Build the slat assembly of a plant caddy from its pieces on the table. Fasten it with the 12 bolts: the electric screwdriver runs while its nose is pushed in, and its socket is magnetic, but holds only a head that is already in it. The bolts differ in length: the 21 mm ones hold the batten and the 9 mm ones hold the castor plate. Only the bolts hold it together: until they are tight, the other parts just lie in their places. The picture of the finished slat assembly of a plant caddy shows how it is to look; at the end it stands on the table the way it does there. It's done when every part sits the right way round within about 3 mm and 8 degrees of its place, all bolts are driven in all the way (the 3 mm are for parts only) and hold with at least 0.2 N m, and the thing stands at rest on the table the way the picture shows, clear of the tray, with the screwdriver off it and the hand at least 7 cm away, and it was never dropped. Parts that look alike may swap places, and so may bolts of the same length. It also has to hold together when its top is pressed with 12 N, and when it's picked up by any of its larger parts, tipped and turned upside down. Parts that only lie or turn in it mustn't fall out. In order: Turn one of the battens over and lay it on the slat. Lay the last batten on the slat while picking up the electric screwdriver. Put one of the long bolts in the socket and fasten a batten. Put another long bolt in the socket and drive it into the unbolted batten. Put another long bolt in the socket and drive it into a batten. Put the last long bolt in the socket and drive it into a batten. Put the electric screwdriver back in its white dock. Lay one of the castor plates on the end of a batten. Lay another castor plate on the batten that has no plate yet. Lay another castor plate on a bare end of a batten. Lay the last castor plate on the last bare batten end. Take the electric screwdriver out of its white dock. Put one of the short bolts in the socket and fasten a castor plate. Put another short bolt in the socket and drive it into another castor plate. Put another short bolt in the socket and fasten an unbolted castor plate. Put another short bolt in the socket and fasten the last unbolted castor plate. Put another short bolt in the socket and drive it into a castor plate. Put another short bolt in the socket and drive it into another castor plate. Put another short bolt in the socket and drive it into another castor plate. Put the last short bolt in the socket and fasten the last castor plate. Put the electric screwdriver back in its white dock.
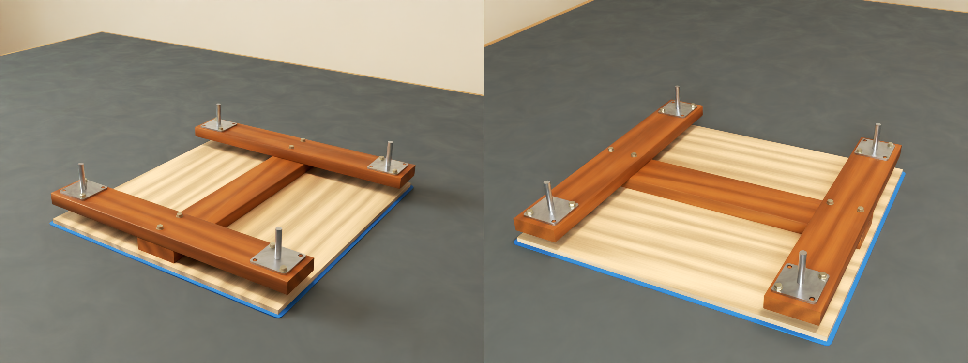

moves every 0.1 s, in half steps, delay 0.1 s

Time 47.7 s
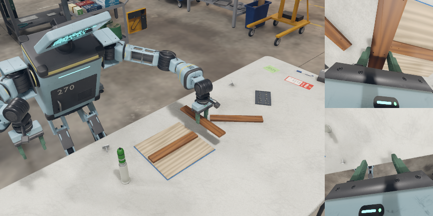C537 R359712464500600500422500438070e287682480 L538761563500600501421500439046e494699625

hold
hold
hold
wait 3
L491502495
L472512483
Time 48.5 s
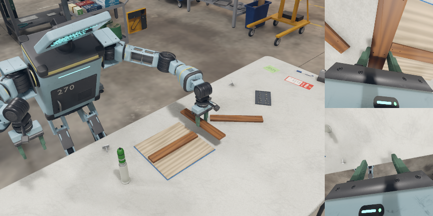C537 R359712464500600500422500438070e287682480 L539764562500600500421500438046e493701624

L455522469498502501500e497506497
L445528462498504501500
L448530465
L461534476500502500500
L479526487
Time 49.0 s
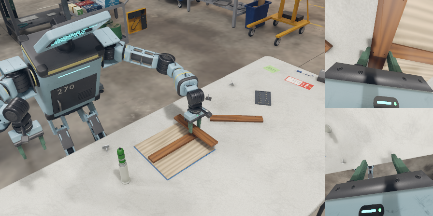C537 R359712464500600500422500438070e287681480 L527770555500600499420500440046e492704623

L491512495
hold
hold
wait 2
L500504500
L500510500
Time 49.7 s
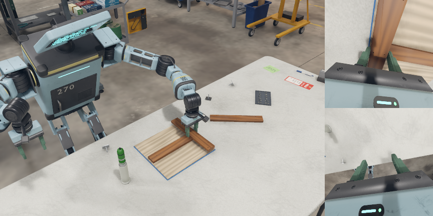C537 R359712464500600500422500438070e287681480 L524774553500600499420499440046e492705622

L500510500
L500510500
hold
L500508500
hold
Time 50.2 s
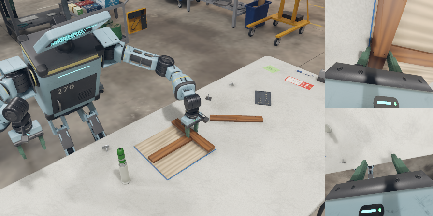C537 R359712464500600500422500438070e287681480 L525775553500600499420500440046e491706622

hold
hold
hold
hold
L499506502
L499506504
L498506506
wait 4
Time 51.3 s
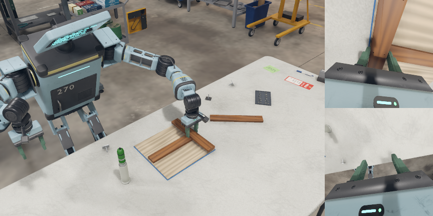C537 R359712464500600500422500438070e287681480 L525775553500600499420500440046e492706622

hold
Le490540505
L499506504499500502522
hold
hold
L499502502500500500500
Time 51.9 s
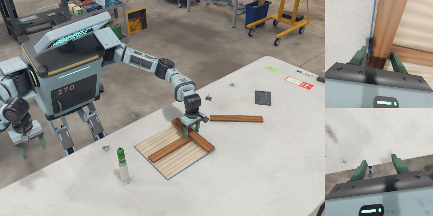C537 R359712464500600500422500438070e287682480 L524775554500600499420499440068e490711623

hold
hold
hold
hold
hold
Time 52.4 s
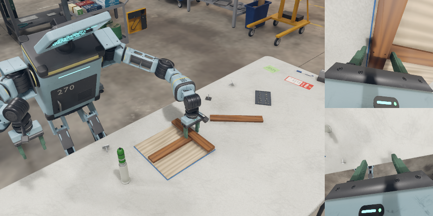C537 R359712464500600500422500438070e287682480 L524775554500600498420499440068e490711623

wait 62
L500498500
L500480500
L501456498
L499432498
L496416499
L484418504500498500500
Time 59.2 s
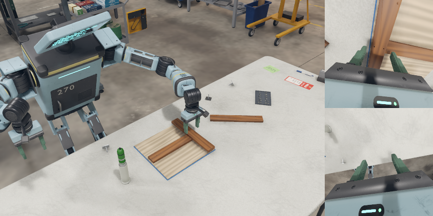C537 R359712464500600500422500438070e287682480 L524764553500600498420499440068e492708624

L470426508500492500500
L452444514502476501500
L435458520502460501500
L420470523501452502500e503494537
L411478525501450502500
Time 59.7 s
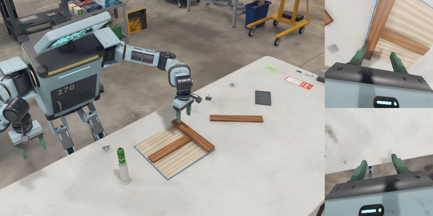C537 R359712464500600500422500438070e287682480 L514748556501600499431500427068e494703631

L408482526501450502500
L406484526501452502500
L408482526499452502500
L413484525499454502500
L429486520501462502500
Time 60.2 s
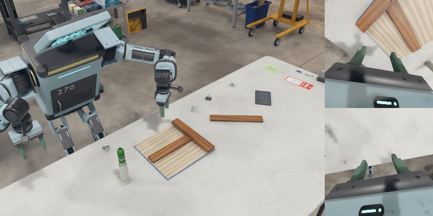C537 R359712464500600500422500438070e287682480 L487742564501600499475499403068e494703639

L447492515501472502500
L470496508
L491498501502496501500
hold
hold
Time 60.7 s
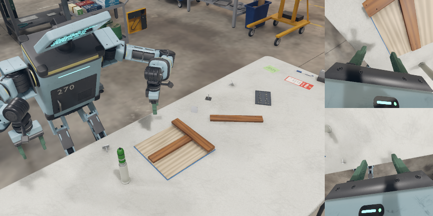C537 R359712464500600500422500438070e287682480 L478740566500600500492500400068e493704640

hold
hold
B501503500
B503507500
L502502501 B504511500
B506514500
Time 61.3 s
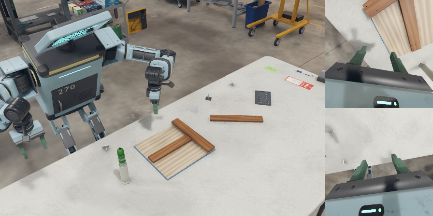C537 R360712465500600500422501438070e288682480 L479740567500600500492500400068e495704640

B507517500
B508521500
B509524500
B511527500
B512529500
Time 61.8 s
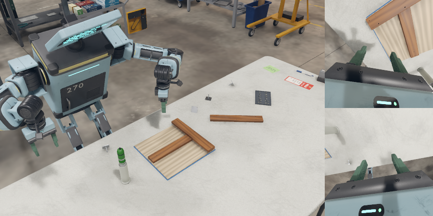C537 R372712468500600500422501438070e299682483 L491740570500600500492500400068e505704643

B512531500
B513533500
B514535500
B514536500
B515537500
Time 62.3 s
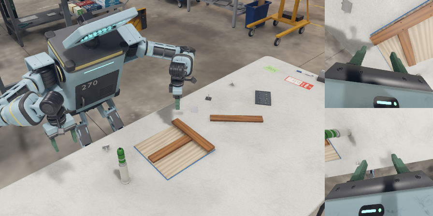C537 R391712474500600500422500438070e317682488 L510740576500600500492500400068e523704648

B515538500
B515538500
B515538500
B515538500
B515537500
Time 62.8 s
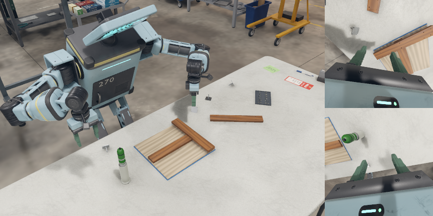C537 R412712480500600500422500438070e338682495 L531740582500600500492500400068e545704654

B514536500
B513535500
B513533500
B512530500
B511528501
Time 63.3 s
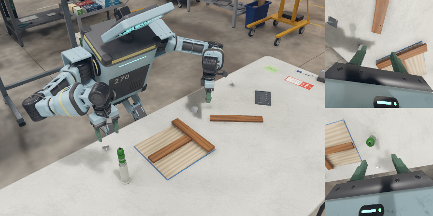C537 R432712486500600500422500438070e359682501 L551740588500600500492500400068e565704661

B510525500
B509522500
B508519500
B506516500
B505513500
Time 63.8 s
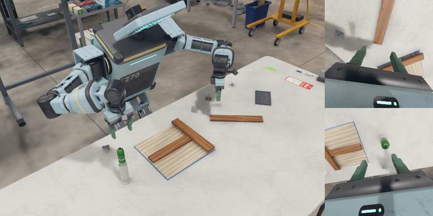C537 R445712490500600500422500438070e372682505 L564740592500600500492500400068e579704665

B504510500
B502506500
hold
hold
hold
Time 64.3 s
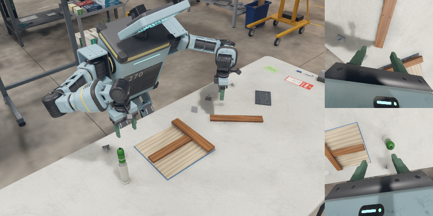C537 R449712491500600500422500438070e377682506 L568740593500600500492500400068e584704666

hold
hold
hold
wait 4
L500502500500500500511
L500516500
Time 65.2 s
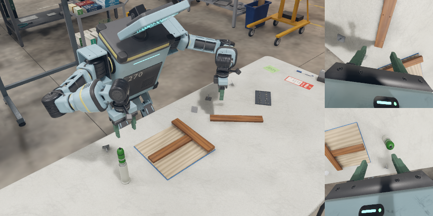C537 R449712491500600500422500438070e377682506 L568740593500600500492500400068e583704666

L502534501500500500530
L504552501
L504564501500500500517
L503560503
L504544501
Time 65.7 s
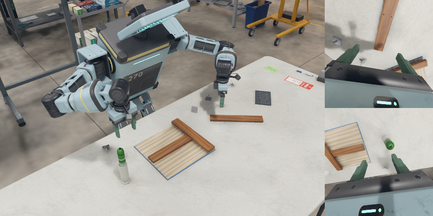C537 R449712491500600500422500438070e377682506 L568751593500600500492500400110e582708668

L502524501
L500510500
hold
hold
hold
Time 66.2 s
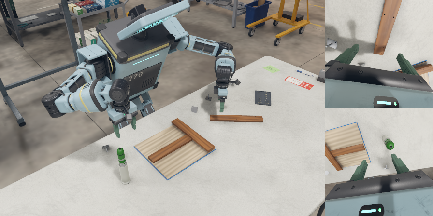C537 R449712491500600500422500438070e377682506 L569757593500600500492500400110e581710669

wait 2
L504502499500500500491
L522514496
L543530490500500500475
L564544484
L576554484500502500483
L576560484
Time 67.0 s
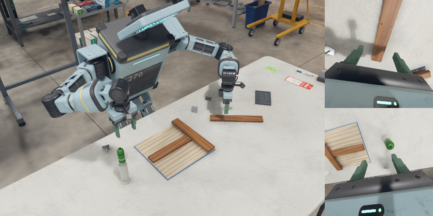C537 R449712491500600500422500438070e377682506 L577763591500600500492500400085e581712668

L565562486498502499491
L538556493
L513546498e497508495
L502526499
hold
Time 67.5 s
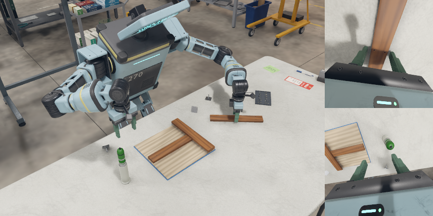C537 R449712491500600500422500438070e377682506 L591779589499600500491500400062e580716665

hold
hold
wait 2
L499500502500500500460
L499500502500500500460
L500500500500500500460
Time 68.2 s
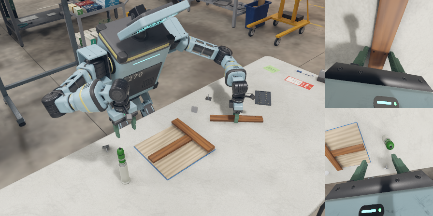C537 R449712491500600500422500438070e377682506 L591779589500600500491500400051e580715665

L500500500500500500490
L500500500500500500490
L500500500500500500490
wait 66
R496504493500506500500
R489508480500514500500
R480514469500520500500
R475518459500528500500
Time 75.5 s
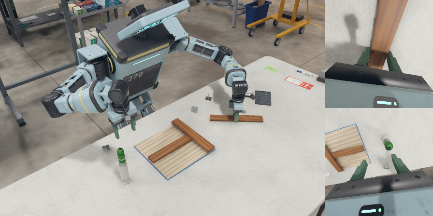C537 R448713489500600500419500442070e376682506 L591779589500600500491500400046e580715665

R475518459500528500500
R479516466500524500500
R486510477498514501500
R495504490498506501500
R501500498500502500500
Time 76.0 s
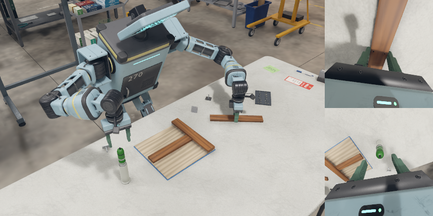C537 R442717480500600500408500460070e373684507 L591779589500600500491500400046e580715665

hold
hold
hold
R499500502500500500495
R498512506
R495532509500500500488
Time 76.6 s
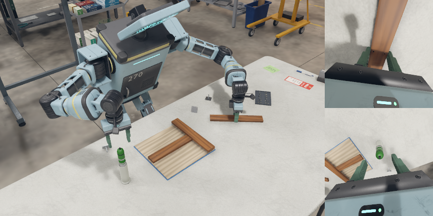C537 R442717479500600500408500461069e373684507 L591779589500600500491500400046e580715665

R495554511
R494574513500500500494
R497582510
R499580504500500500497
R501568502
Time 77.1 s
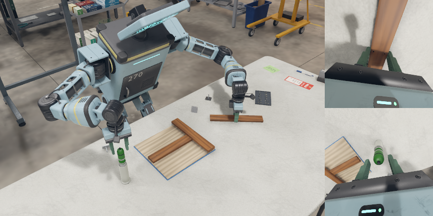C537 R441733482500600500408500461051e370689509 L591779589500600500491500400046e580715665

R499552502e497508503
R500530500
R501510498
L498502499
hold
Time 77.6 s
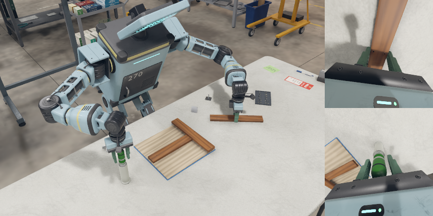C537 R441745482500600500408500461048e369691510 L591779589500600500491500400046e580715665

hold
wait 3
R500500500500500500460
R500500500500500500460
R500500500500500500462
hold
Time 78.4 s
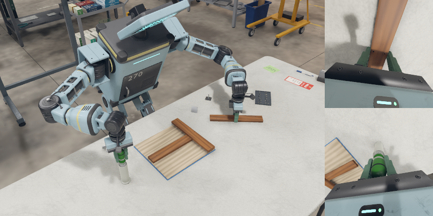C537 R441745482500600500408500461031e369691510 L591779589500600500491500400046e580715665

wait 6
R500486500
R500466500
R502438501
R502420501
R502410501
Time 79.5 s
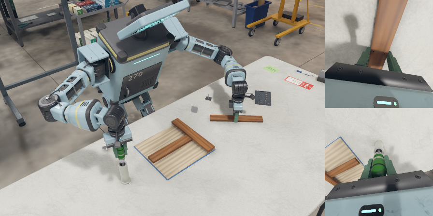C537 R441735482500600500408500461031e369689509 L591779589500600500491500400046e580715665

R501406498
R504406501500498500500
R506410506500496500500
R518420518500484500500e521460492
R532432533500470500500e523452492
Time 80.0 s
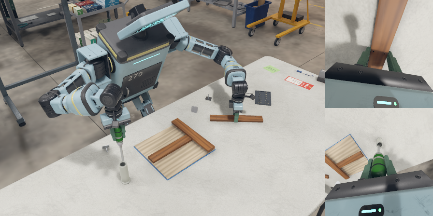C537 R442711483500600500409500458031e373683508 L591779589500600500491500400046e580715665

R534446538500466500500e523456494
R527460534500472500500e520464498
R517478520500482500500
R506492506
hold
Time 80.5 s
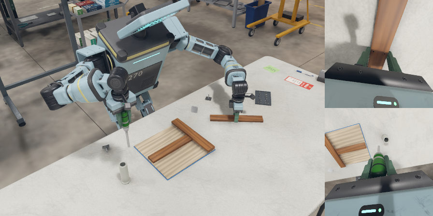C537 R449700491500600500422500438031e378672506 L591779589500600500491500400046e579714665

R500498500
hold
hold
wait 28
L500494500
L500474500
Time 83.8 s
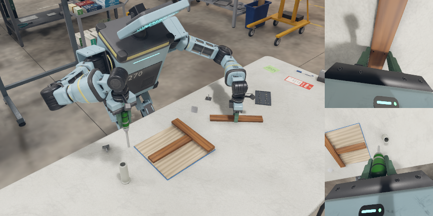C537 R449700491500600500421500438031e378673506 L591779589500600500491500400046e579715665

L501446498
L500422500
L496410499
L487412494
L475424486502502501500
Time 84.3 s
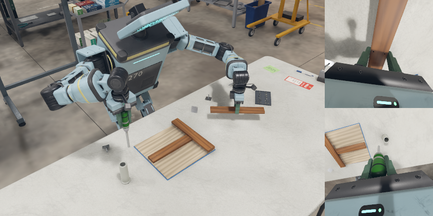C537 R449700491500600500421500438031e378673506 L590761588500600499491499400046e581710666

L459438477502510501500
L443454468500518500500
R500498500 L427472459500522500500
L417484451500522500500
L411490450500524500500e493508435
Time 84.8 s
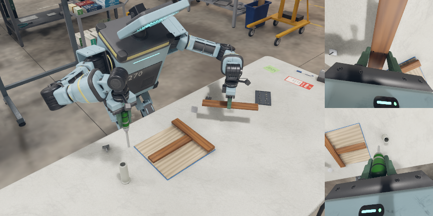C537 R449700491500600500421500438031e378673506 L575748580500600500477500403046e582707657

Re498496501 L411490450499524502500e495492436
L410490451499524502500e491486433
L413488450500522500500e486476431
L410492451500522500500e481478427
L411488450500522500500
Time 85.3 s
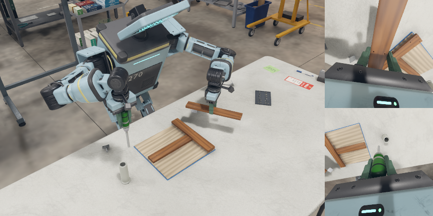C537 R449700491500600500421500438031e378672506 L551745566500600500456500410046e579705638

L412490452499524502500
L413488450499524502500e465478424
L413490450500522500500e463468424
L413490450500522500500
L410490451500524500500
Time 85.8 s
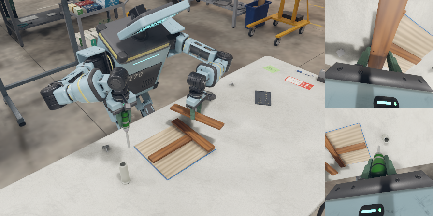C537 R449700491500600500421500438031e378672506 L527743552500600500438500422046e570700617

L410488451498524499500
L412490452498522501500e438486437
L420490454499520502500
L436490464500516500500
L455494476500512500500
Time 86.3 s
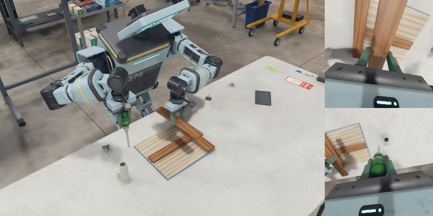C537 R449700491500600500421500438031e378672506 L503740538499600501423500436046e554697599

L478496489
hold
L500500500498500499500
hold
hold
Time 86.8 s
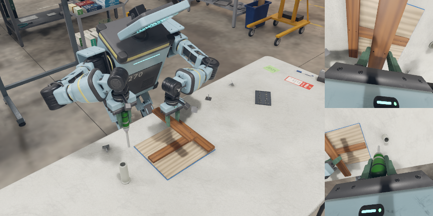C537 R449700491500600500421500438031e378672506 L499740536500600500420500439046e549697594

hold
B500499500
B500496500
B500491500
B501485500
B501480500
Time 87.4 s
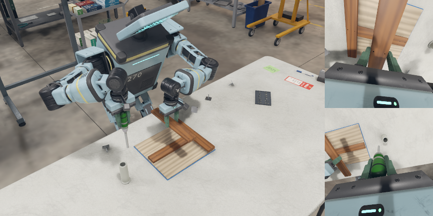C537 R447700490500600500421500438031e377672505 L497740535500600500420500439046e547697593

B501476500
B502472500
B502469500
B502466500
B501465500
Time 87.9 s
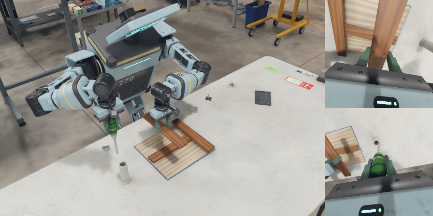C537 R437700481500600500421500438031e367672496 L487740526500600500420500439046e537697584

B501464500
B502464500
B502466500
B502468500
B502470500
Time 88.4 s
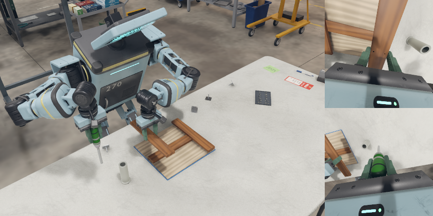C537 R422700468500600500421500438031e352672483 L472740513500600500420500439046e522697571

B501473500
B501477500
B501482500
B501488500
B500493501
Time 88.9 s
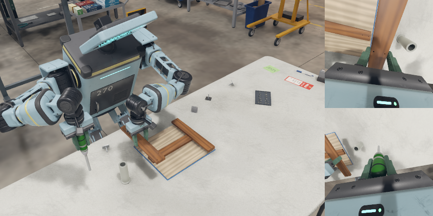C537 R411700458500600500421500438031e341672474 L461740503500600500420500439046e511697562

hold
hold
hold
hold
hold
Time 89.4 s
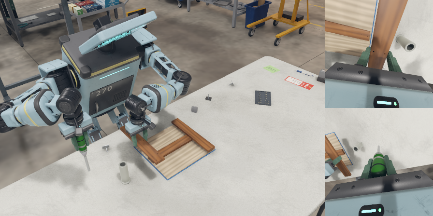C537 R411700458500600500422500438031e340672473 L461740503500600500421500439046e510697561

hold
hold
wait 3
L500502500
L500522500
L500546500
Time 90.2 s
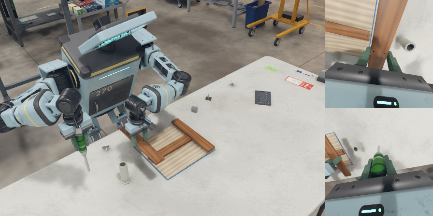C537 R411700458500600500422500438031e340672473 L461741503500600500421500439046e510697561

L500572500
L500588500
L500584500
L500564500500502500500
L500534500
